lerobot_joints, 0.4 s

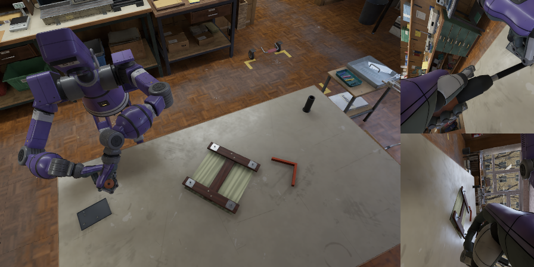R joints 71 38 -38 108 83 -57 -84, 548 -37 180, 67 34 -66, -37 92 10, 0, tips 18 40 106, 20 53 108, 6 44 64, -10 42 57. L joints 129 23 -91 82 75 -54 -21, 661 3 277, 53 24 -82, -29 95 9, 0, tips 65 -96 79, 21 -29 72, 5 -26 64, -11 -25 58. Torso joints 382. Base. Camera 1136 202 1119, -58 19 -79, 37 93 -5
{"right_j1.pos": 71.0, "right_j2.pos": 38.3, "right_j3.pos": -37.6, "right_j4.pos": 108.3, "right_j5.pos": 83.4, "right_j6.pos": -56.9, "right_j7.pos": -83.7, "right_grip.pos": 0, "right_thumb_x.pos": 18.1, "right_thumb_y.pos": 40.3, "right_thumb_z.pos": 106.0, "right_index_x.pos": 19.5, "right_index_y.pos": 52.9, "right_index_z.pos": 107.7, "right_middle_x.pos": 6.4, "right_middle_y.pos": 44.4, "right_middle_z.pos": 63.9, "right_ring_x.pos": -10.0, "right_ring_y.pos": 42.3, "right_ring_z.pos": 56.9, "left_j1.pos": 129.2, "left_j2.pos": 23.5, "left_j3.pos": -90.9, "left_j4.pos": 82.4, "left_j5.pos": 75.4, "left_j6.pos": -54.5, "left_j7.pos": -20.8, "left_grip.pos": 0, "left_thumb_x.pos": 65.1, "left_thumb_y.pos": -95.6, "left_thumb_z.pos": 79.1, "left_index_x.pos": 21.3, "left_index_y.pos": -29.4, "left_index_z.pos": 71.8, "left_middle_x.pos": 5.3, "left_middle_y.pos": -25.5, "left_middle_z.pos": 64.2, "left_ring_x.pos": -11.1, "left_ring_y.pos": -24.5, "left_ring_z.pos": 57.6, "t1.pos": 382.4, "forward.pos": 0.0, "left.pos": 0.0, "turn_left.pos": 0.0}

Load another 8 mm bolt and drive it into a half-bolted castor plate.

{"right_j1.pos": 70.8, "right_j2.pos": 36.2, "right_j3.pos": -35.0, "right_j4.pos": 100.8, "right_j5.pos": 97.3, "right_j6.pos": -61.3, "right_j7.pos": -97.6, "right_grip.pos": 0, "right_thumb_x.pos": 17.8, "right_thumb_y.pos": 43.0, "right_thumb_z.pos": 104.9, "right_index_x.pos": 19.2, "right_index_y.pos": 49.8, "right_index_z.pos": 106.2, "right_middle_x.pos": 6.3, "right_middle_y.pos": 44.5, "right_middle_z.pos": 63.9, "right_ring_x.pos": -10.0, "right_ring_y.pos": 41.6, "right_ring_z.pos": 57.5, "left_j1.pos": 125.4, "left_j2.pos": 26.4, "left_j3.pos": -87.1, "left_j4.pos": 82.5, "left_j5.pos": 81.4, "left_j6.pos": -48.1, "left_j7.pos": -32.6, "left_grip.pos": 0, "left_thumb_x.pos": 64.3, "left_thumb_y.pos": -96.3, "left_thumb_z.pos": 79.8, "left_index_x.pos": 21.4, "left_index_y.pos": -29.6, "left_index_z.pos": 68.6, "left_middle_x.pos": 5.7, "left_middle_y.pos": -28.9, "left_middle_z.pos": 60.6, "left_ring_x.pos": -11.6, "left_ring_y.pos": -27.4, "left_ring_z.pos": 53.1, "t1.pos": 382.5, "forward.pos": 0.0, "left.pos": 0.1, "turn_left.pos": 0.0}
